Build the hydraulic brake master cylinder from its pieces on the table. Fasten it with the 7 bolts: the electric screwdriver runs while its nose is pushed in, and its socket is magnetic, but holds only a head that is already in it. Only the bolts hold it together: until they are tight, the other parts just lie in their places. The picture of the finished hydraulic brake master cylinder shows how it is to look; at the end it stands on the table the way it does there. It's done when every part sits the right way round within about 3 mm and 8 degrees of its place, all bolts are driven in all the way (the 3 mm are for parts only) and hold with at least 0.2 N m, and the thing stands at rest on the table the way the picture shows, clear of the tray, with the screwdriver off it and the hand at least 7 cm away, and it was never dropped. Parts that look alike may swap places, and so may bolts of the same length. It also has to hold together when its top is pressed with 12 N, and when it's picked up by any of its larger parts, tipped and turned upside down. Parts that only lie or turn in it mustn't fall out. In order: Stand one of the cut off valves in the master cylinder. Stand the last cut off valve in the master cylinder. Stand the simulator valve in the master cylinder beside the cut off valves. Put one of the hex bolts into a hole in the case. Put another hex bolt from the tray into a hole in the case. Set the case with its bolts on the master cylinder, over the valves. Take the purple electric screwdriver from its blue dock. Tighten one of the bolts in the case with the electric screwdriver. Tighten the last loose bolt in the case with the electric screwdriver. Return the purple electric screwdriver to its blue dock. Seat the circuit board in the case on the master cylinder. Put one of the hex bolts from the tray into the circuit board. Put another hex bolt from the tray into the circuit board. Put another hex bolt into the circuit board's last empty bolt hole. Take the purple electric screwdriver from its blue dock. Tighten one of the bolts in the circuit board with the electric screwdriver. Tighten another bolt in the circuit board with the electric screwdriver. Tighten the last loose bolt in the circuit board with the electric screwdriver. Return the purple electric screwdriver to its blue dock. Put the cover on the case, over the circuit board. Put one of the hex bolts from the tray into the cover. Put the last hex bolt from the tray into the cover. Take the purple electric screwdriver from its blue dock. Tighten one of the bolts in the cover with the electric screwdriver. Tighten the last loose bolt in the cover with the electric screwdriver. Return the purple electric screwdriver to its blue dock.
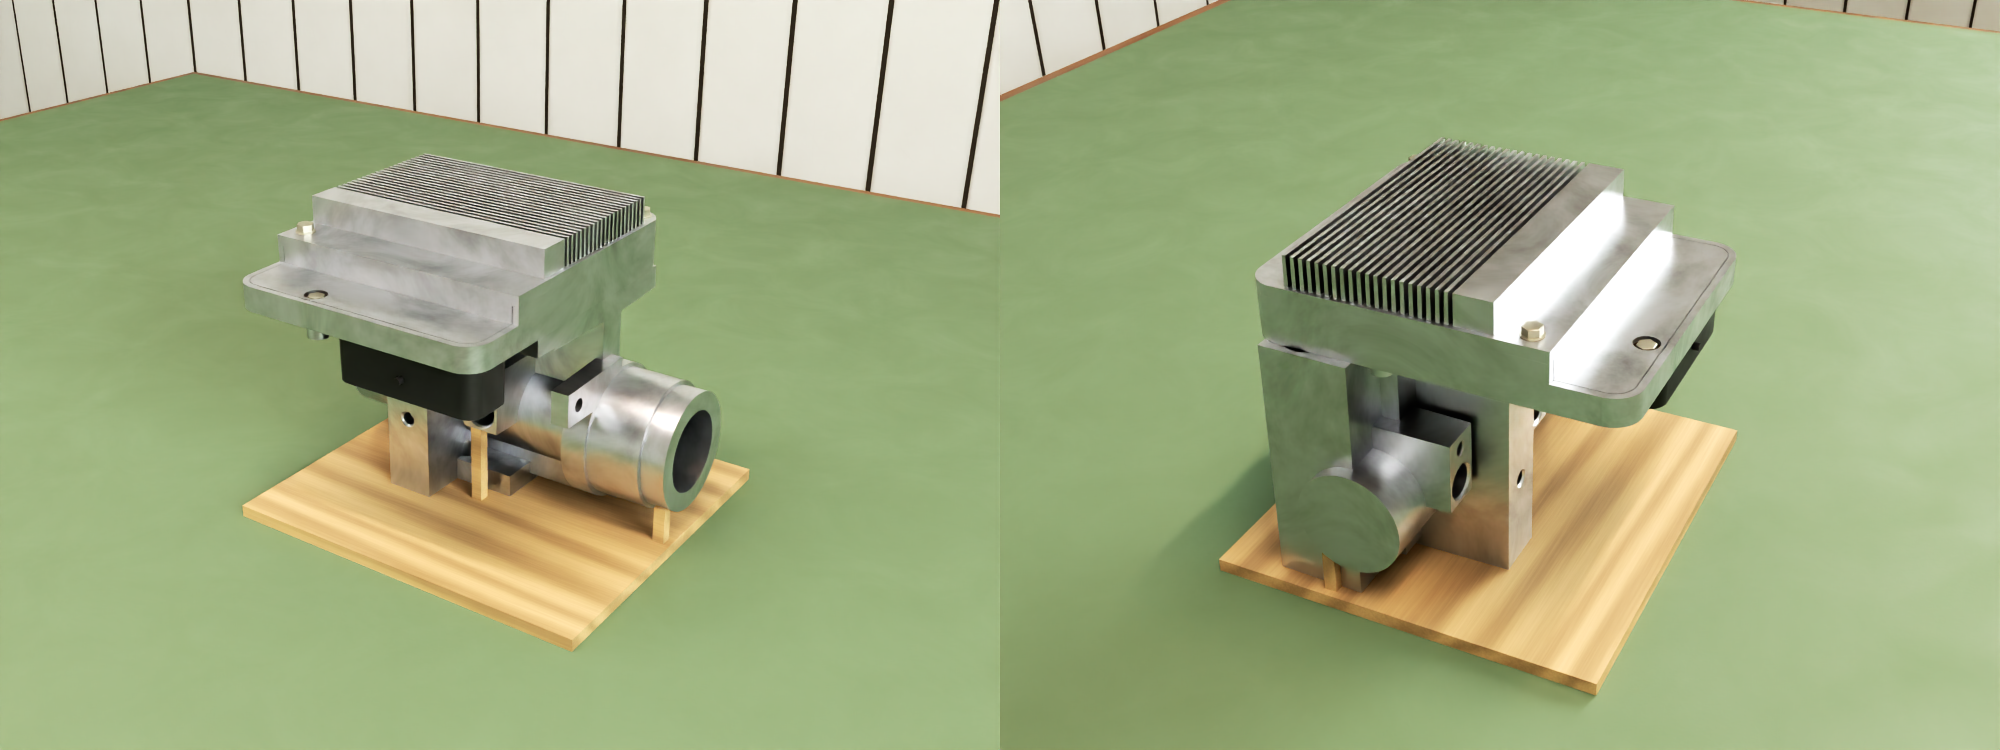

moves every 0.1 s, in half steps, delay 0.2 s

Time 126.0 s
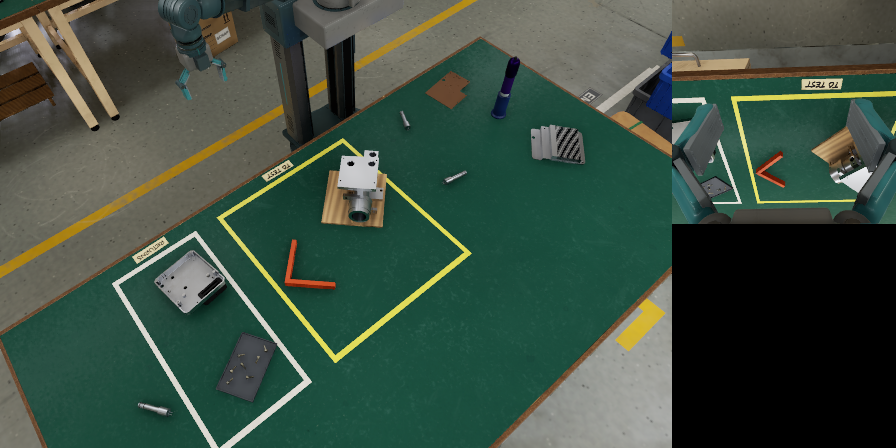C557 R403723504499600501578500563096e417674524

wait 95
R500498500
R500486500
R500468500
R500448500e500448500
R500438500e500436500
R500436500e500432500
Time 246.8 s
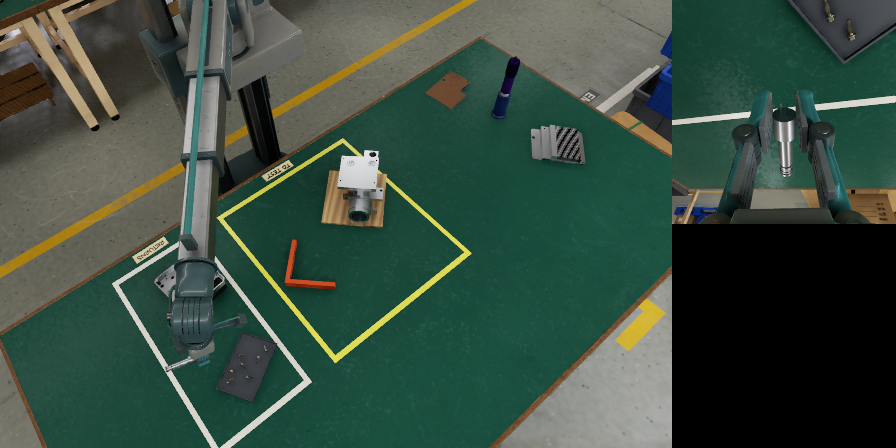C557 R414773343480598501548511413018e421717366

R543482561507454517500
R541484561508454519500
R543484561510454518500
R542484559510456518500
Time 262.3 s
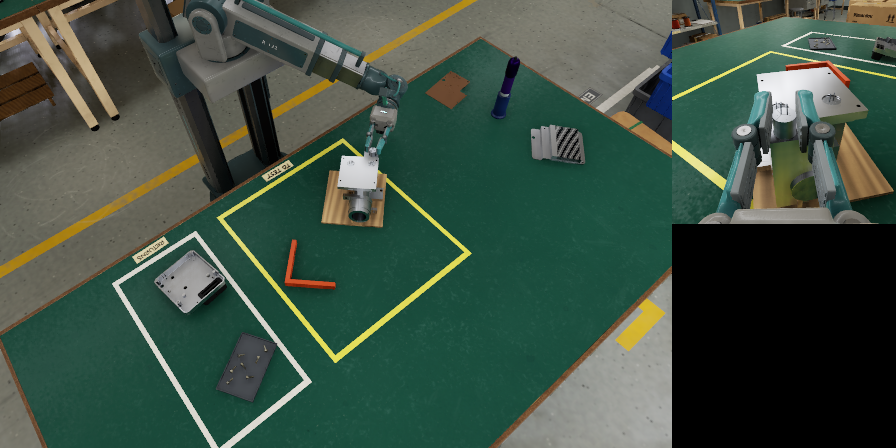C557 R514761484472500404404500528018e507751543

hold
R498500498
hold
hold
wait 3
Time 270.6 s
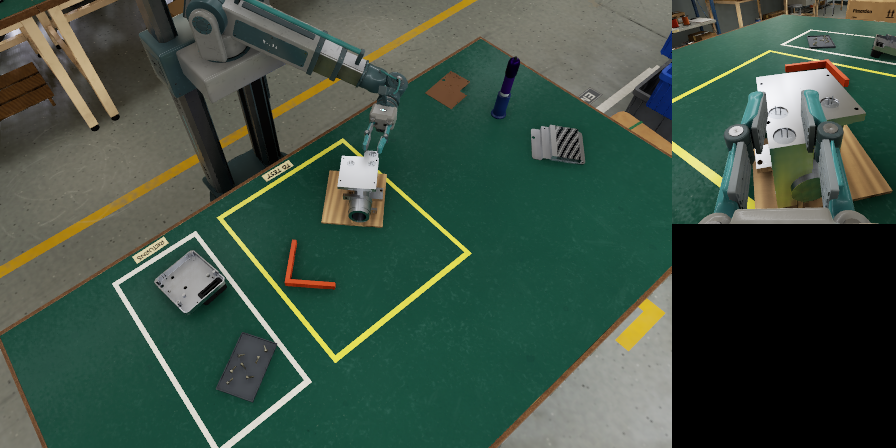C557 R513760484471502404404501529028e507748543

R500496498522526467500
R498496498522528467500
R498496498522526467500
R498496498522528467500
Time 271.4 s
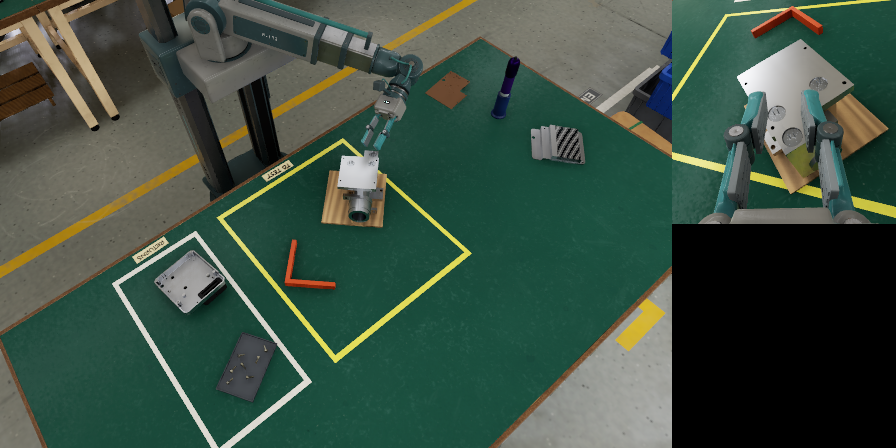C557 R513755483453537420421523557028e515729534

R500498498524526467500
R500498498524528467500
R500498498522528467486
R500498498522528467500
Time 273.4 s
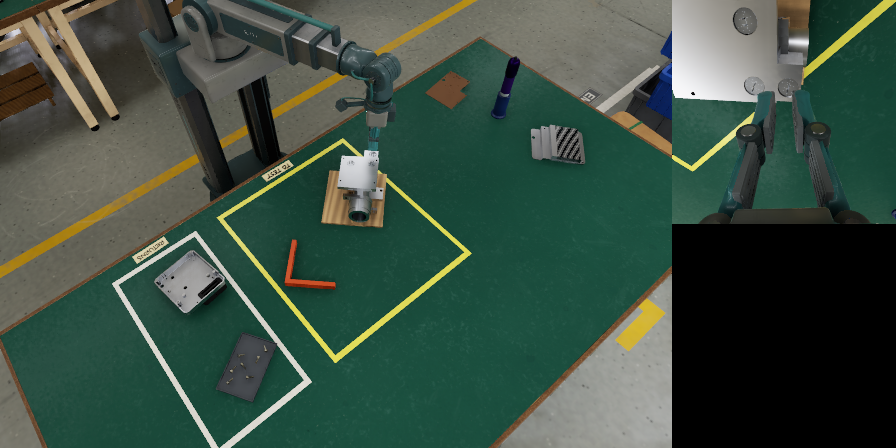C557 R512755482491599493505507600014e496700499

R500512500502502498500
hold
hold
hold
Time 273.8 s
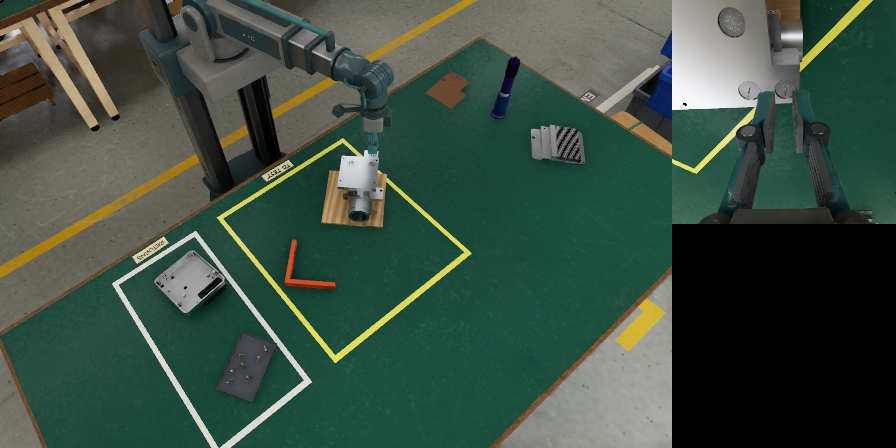C557 R512758482499600499512501599014e493703497

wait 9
R500500500500500500496
R500506500
R500514502
R500520502500500500506
R500522502
R500520502
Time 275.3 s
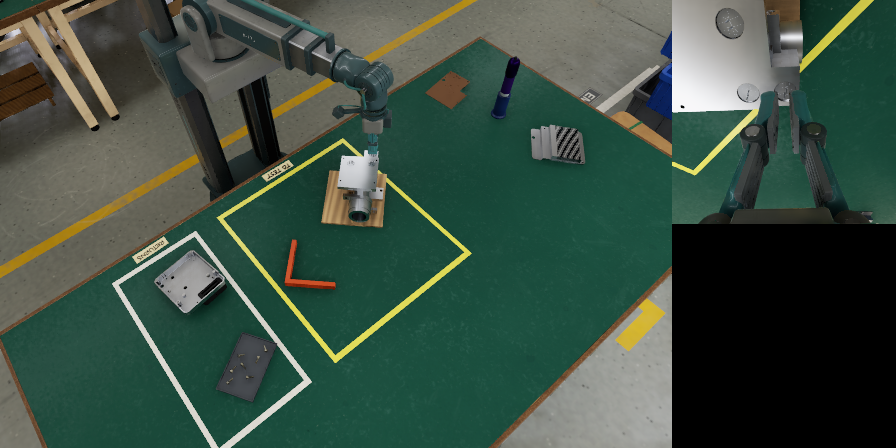C557 R512759482499600500512500599009e493703497

R500516502
R500512500
R500506500
hold
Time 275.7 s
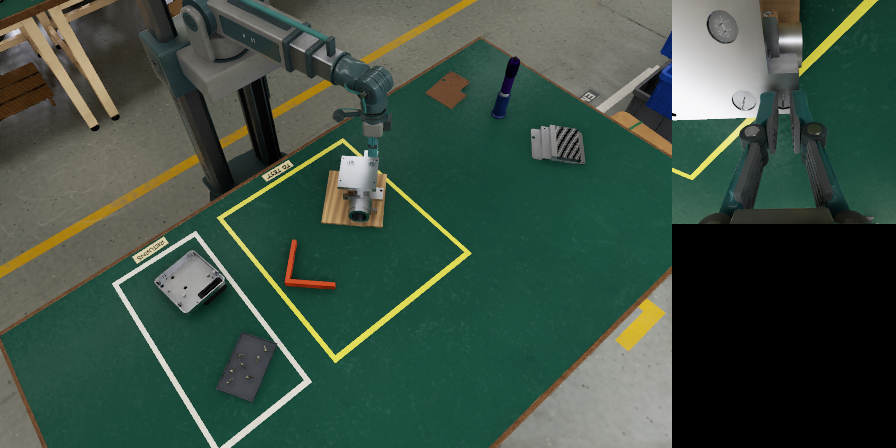C557 R513762482499600500512501599010e493706497

R500500500500500500490
hold
hold
hold
hold
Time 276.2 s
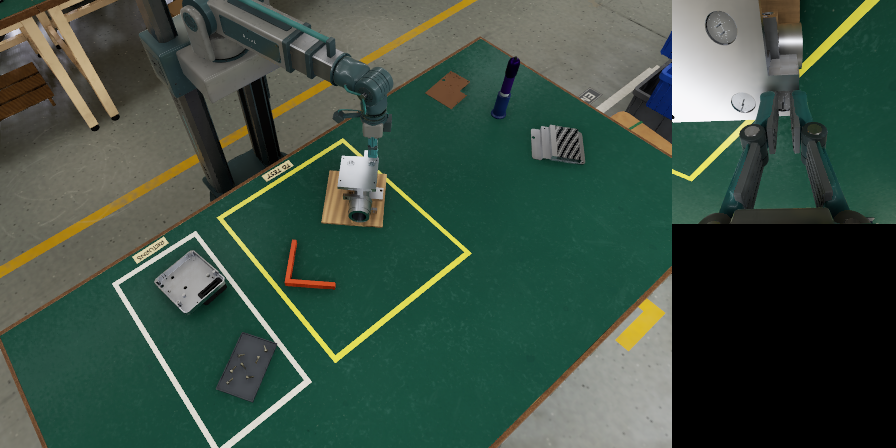C557 R512763482499600500512501599009e493707497

hold
R500500500500500500503
hold
hold
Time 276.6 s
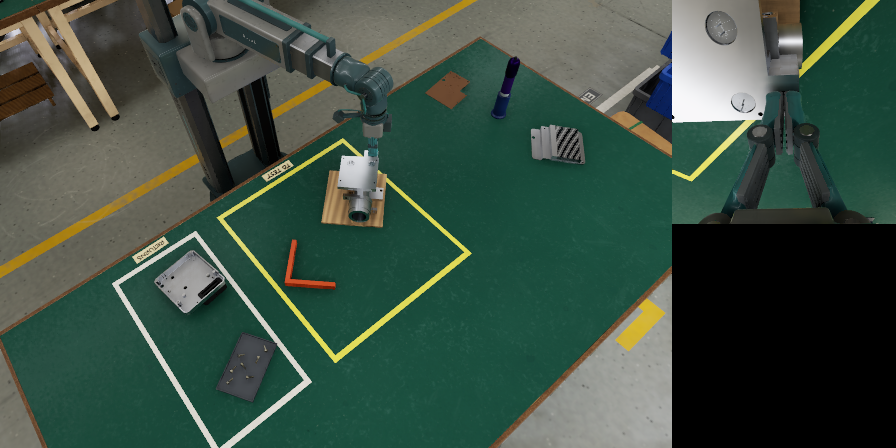C557 R512763482499600500512501599000e493707497

R500490498
R501480496
R498478478
R496486458
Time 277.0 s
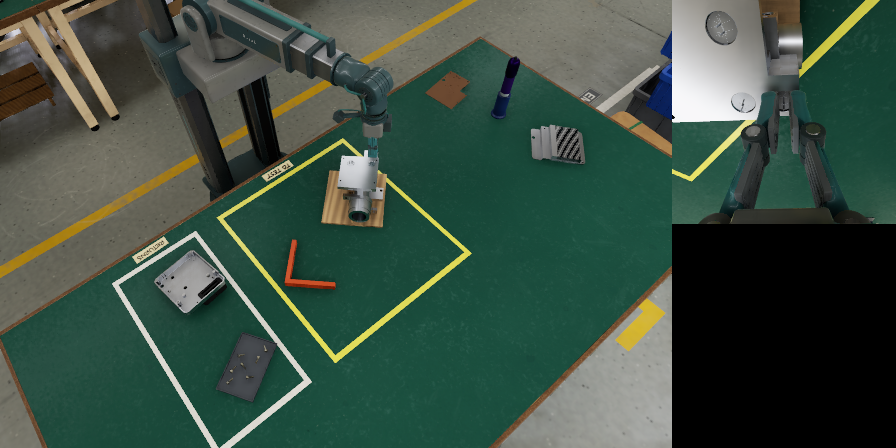C557 R512763482499600500512501599008e493707497

R494498450
R498508458
R499514474
R499516486
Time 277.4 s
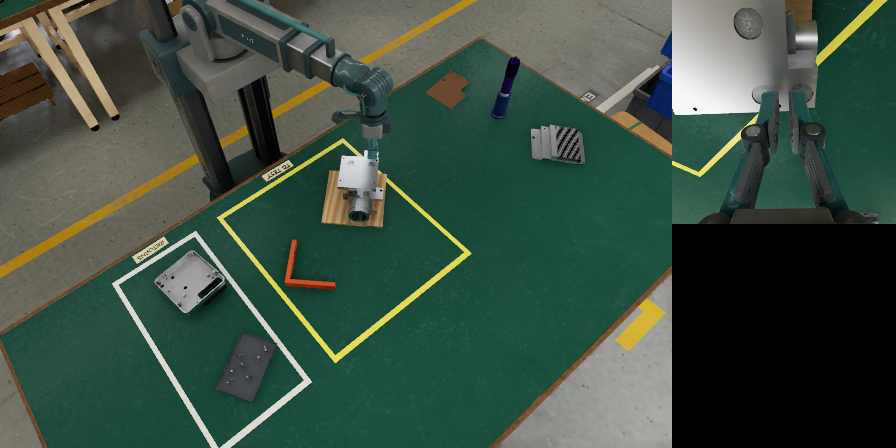C557 R512760477499600500512500599008e493704493

R499514494
hold
hold
R500500500500500500492
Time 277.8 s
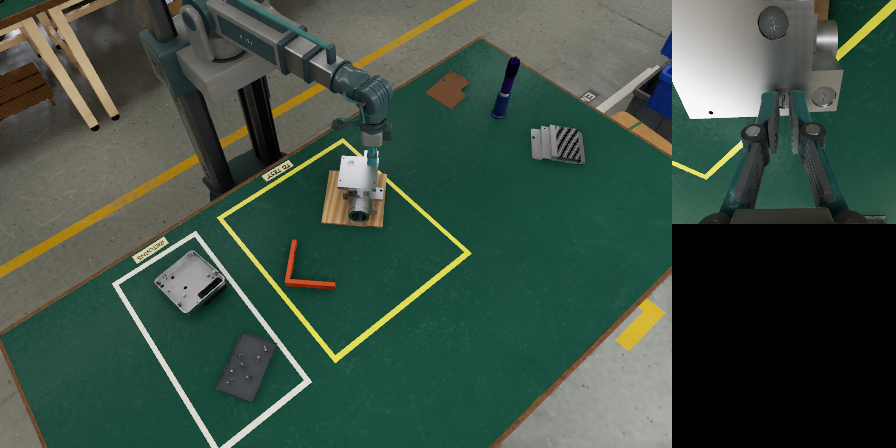C557 R512762474499600500512500599008e493706490

hold
hold
hold
hold
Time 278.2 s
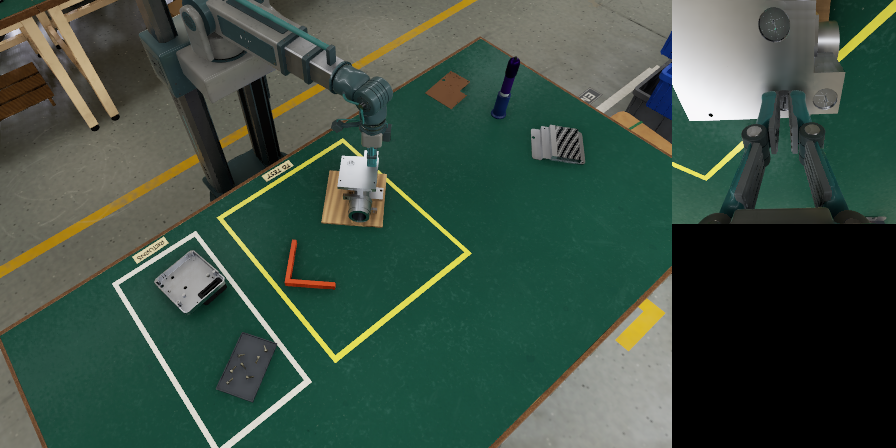C557 R512763474499600500512500599002e493707490

hold
R500500500500500500503
hold
hold
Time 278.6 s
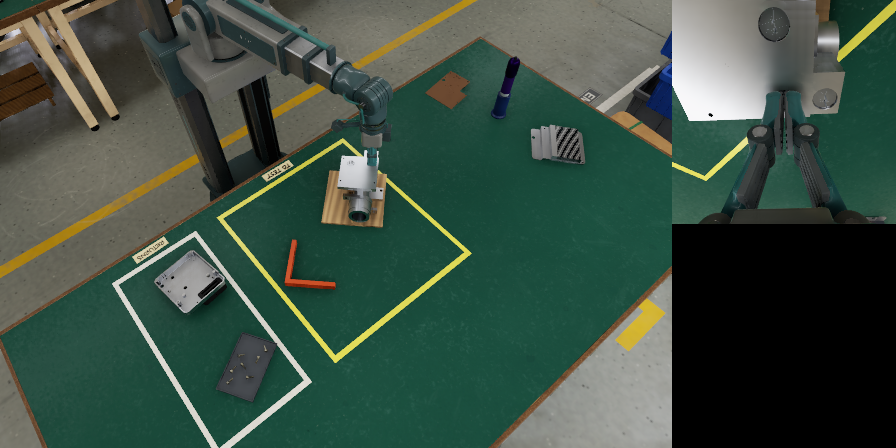C557 R512763474499600500512500599000e493707490

R498492500
R494482501
R478480500
R458486502
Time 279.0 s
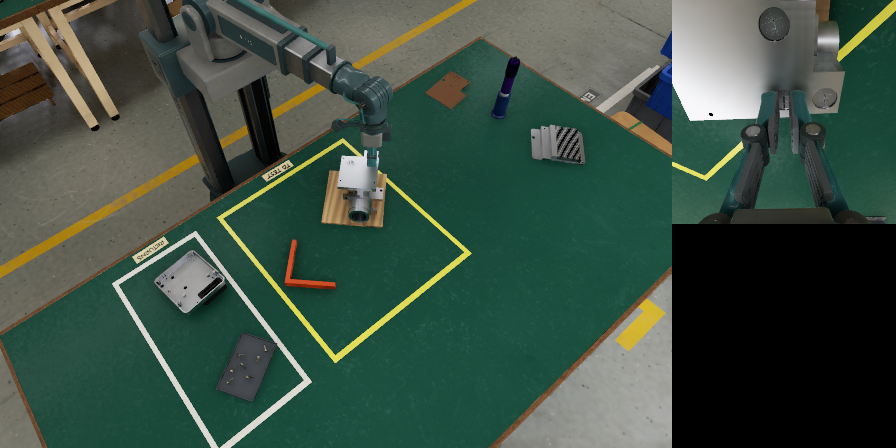C557 R512762474499600500512500599008e493706490

R439494502500500500505
R431500503
R442506503
R456512503
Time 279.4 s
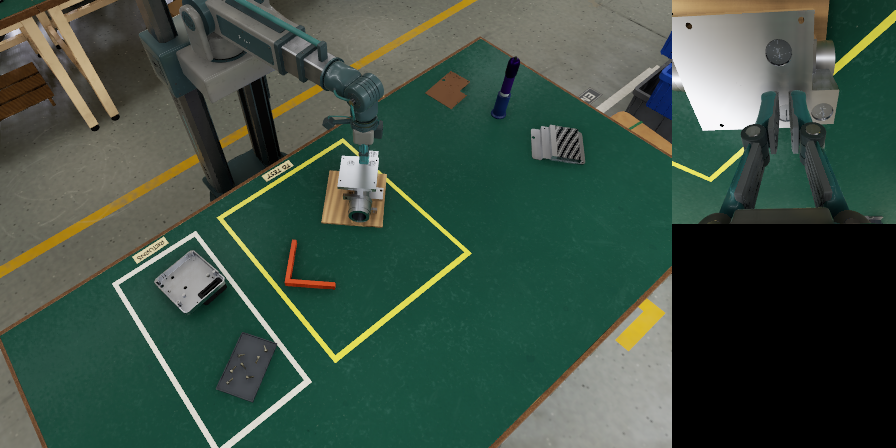C557 R506760474499600500512500599008e488704490

R474516501500500500497
R488516500
R496512501
hold
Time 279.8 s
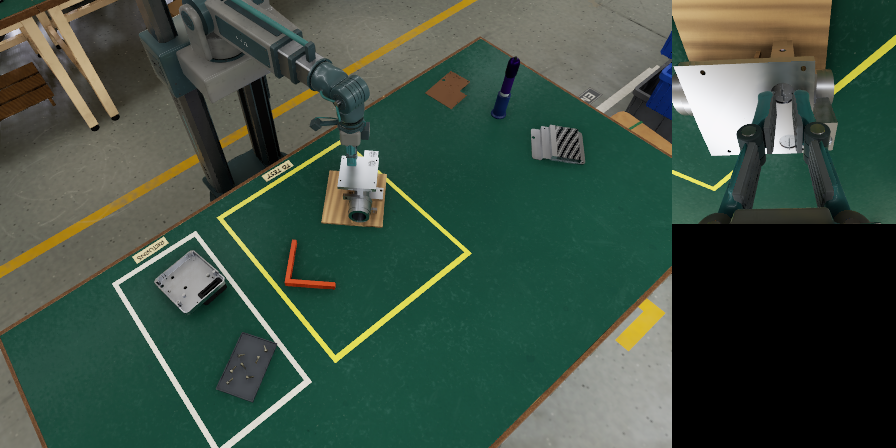C557 R498762474499600500512500599013e480705492

hold
R500502500500500500490
hold
R500500502500500500503
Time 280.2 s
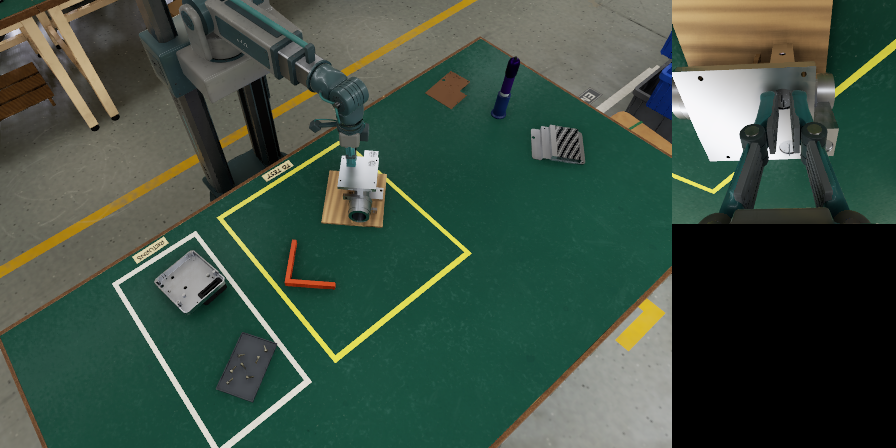C557 R498763474499600500512500599007e480707492

hold
hold
hold
hold
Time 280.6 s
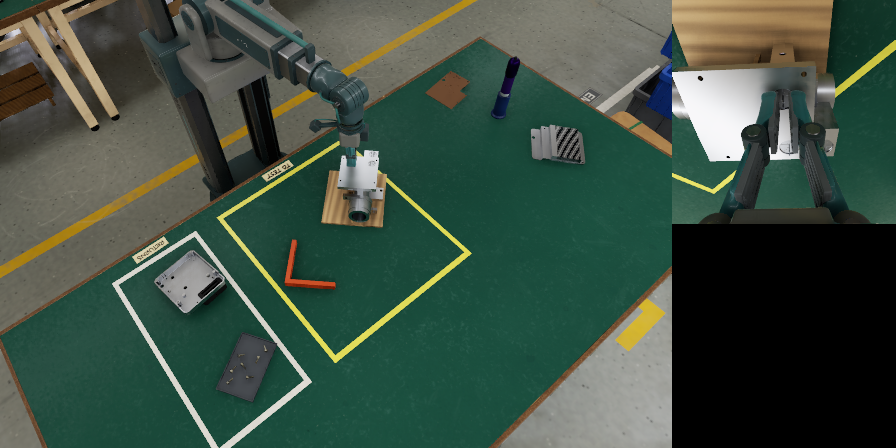C557 R498763474499600500512500599008e480707492

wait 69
R500492500
R500478500
R491468487
R479466467500500502500
R465472436501500506500
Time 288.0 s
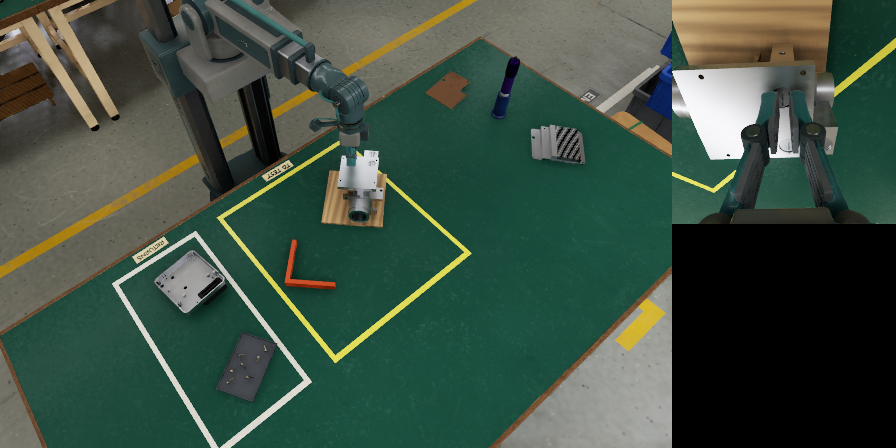C557 R498763475499600500512501599008e480706492

R454480409502500510500
R446490390502500512500
R440498381500500510500
R435504378500500510500
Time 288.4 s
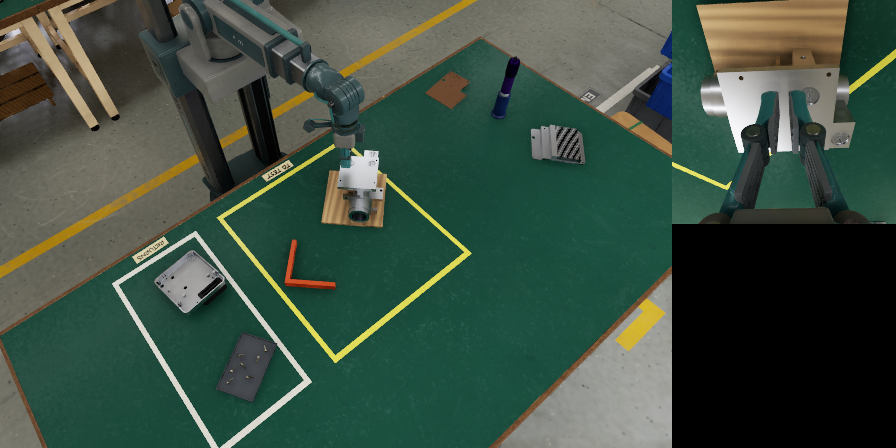C557 R494757469497600500512500599008e478702485

R435508378500500512540
R436514380500500512540
R436522382500500512540
R436524382500498512540
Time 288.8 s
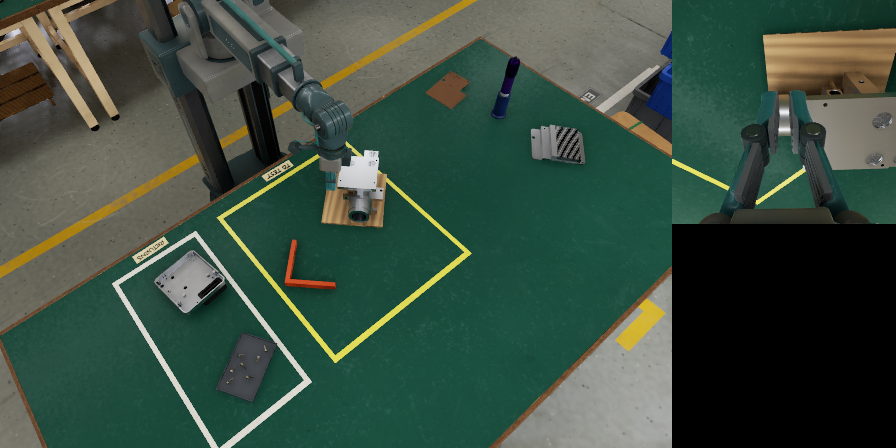C557 R483757447491600501512500599009e473702467

R438522382500498512540
R440520381500498512540
R442522381500500512531
R442522383500500512500
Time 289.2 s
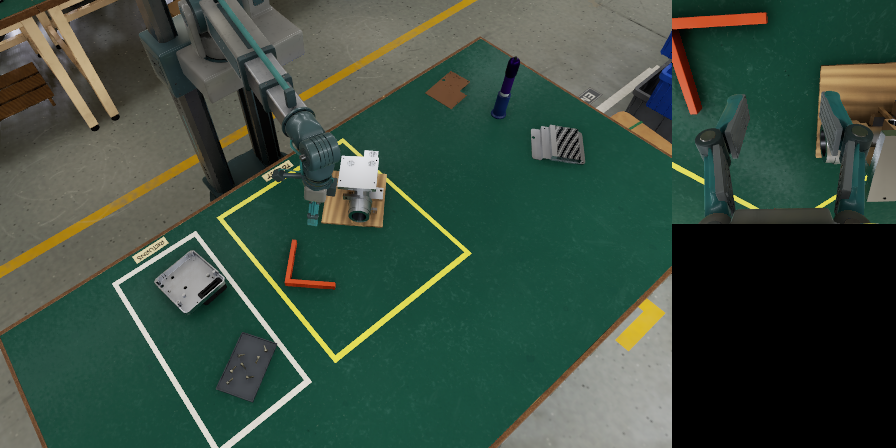C557 R473760428485599502511500599065e469705449

R443522385500500512500
R443522385500500510500
R444522381500500510500
R444522379500500512500
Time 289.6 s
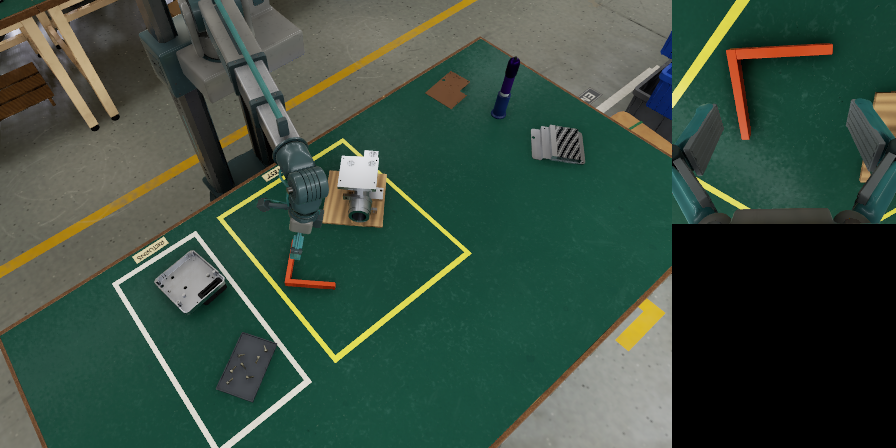C557 R463764409478598503511500599096e465709430

R445520376500498512500
R443520377500498512500
R439524377500500512500
R439524377500500510500
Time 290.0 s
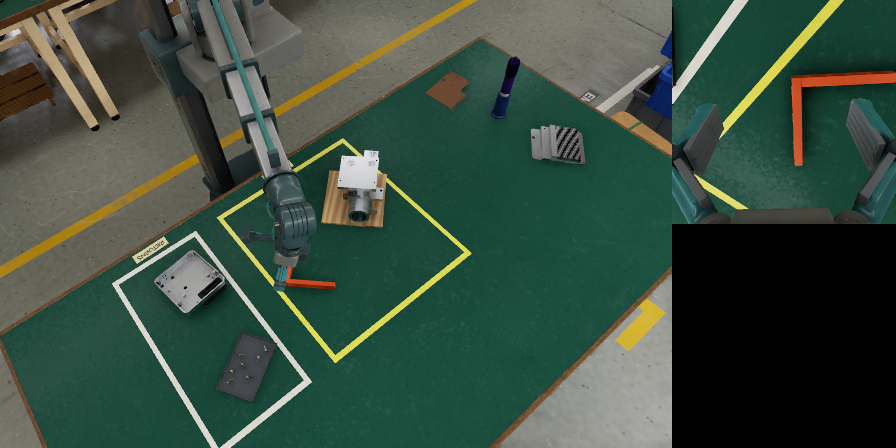C557 R455767392473596503511500599096e461712411

R441524377500500510500
R439520377500500510500
R438522382500500512500
R439522386500500512500
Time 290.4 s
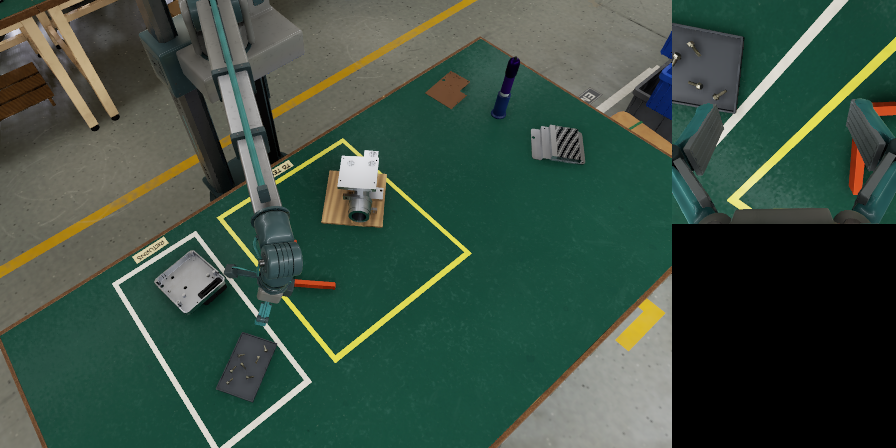C557 R444771370467594504511500599096e456717392

R442520393500498510500
R452516412500498508500
R465510434499500506500
R480506461499500504500
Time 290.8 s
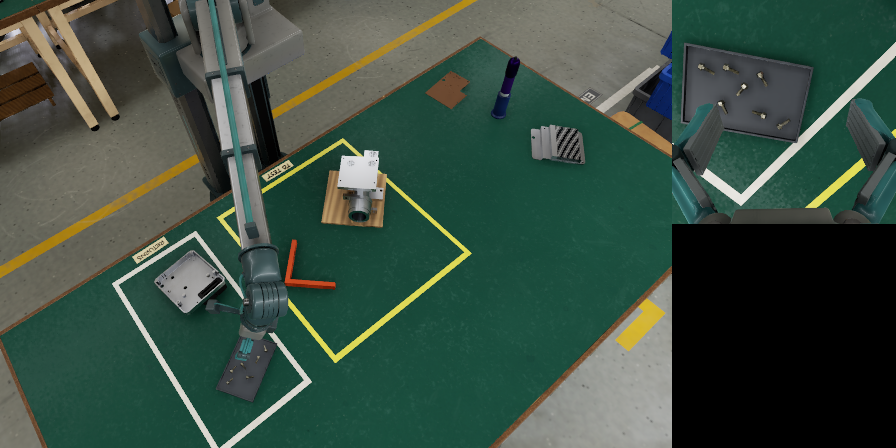C557 R434775351461592504511500599096e450721373

R490504480
hold
hold
R500500500
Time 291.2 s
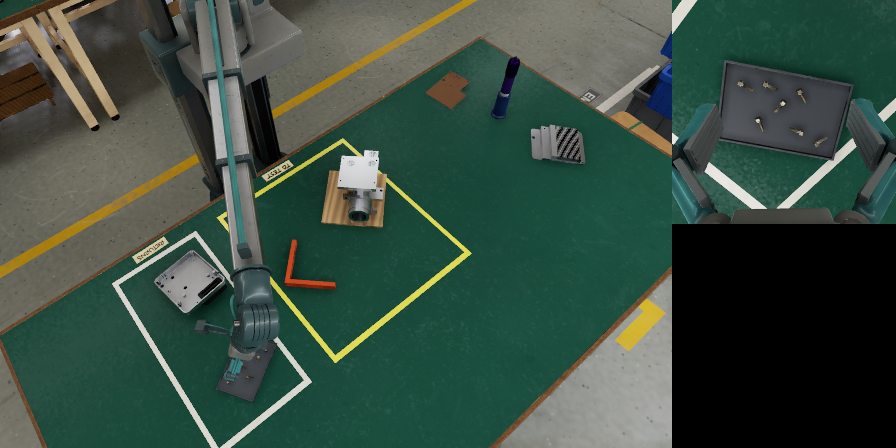C557 R430776343459591504511500599096e448723365

hold
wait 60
R500500500499506496500
R500502498498516492500
R501502496498528488500
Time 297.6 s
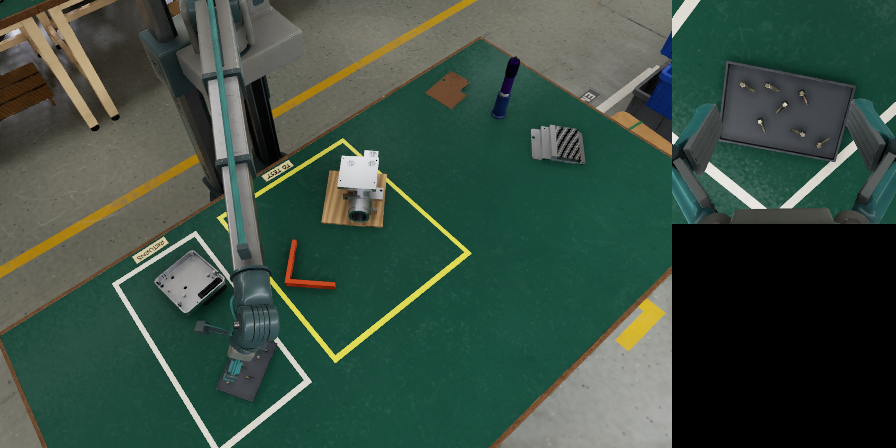C557 R430776343458591504510501599096e448723364

R501504496497538484500
R504504497497542482500
R504504497496544480500
R502502498497546482500
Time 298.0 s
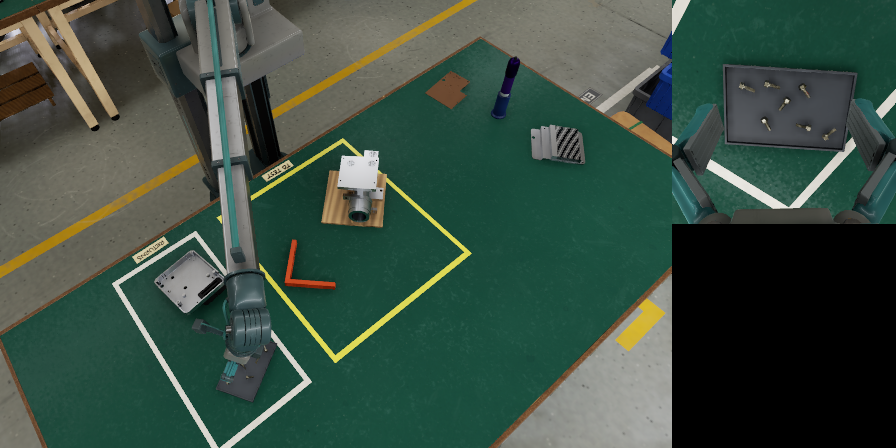C557 R430777342465593508526501597096e445722362

R501502496499546482500
R501502496499546482500
R503504495500546482500
R501504496501546484500
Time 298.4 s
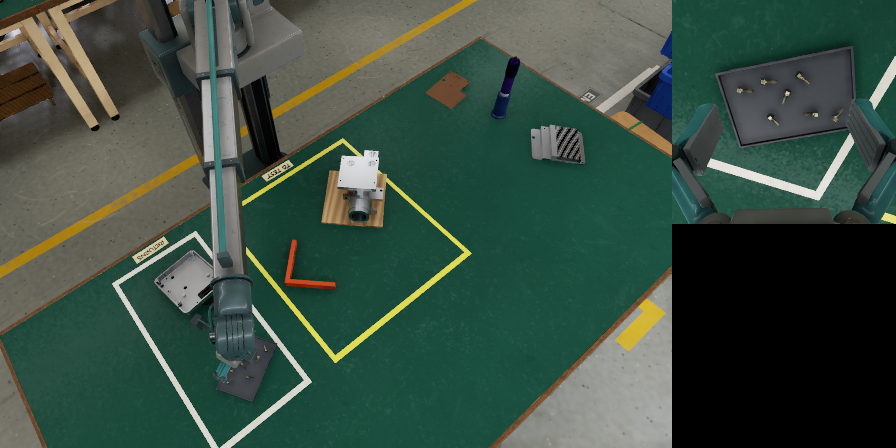C557 R430777342476596513546499589096e439721359

R501504496503546483500
R501502496505546485500
R502502498505546485460
R501502496507548484460
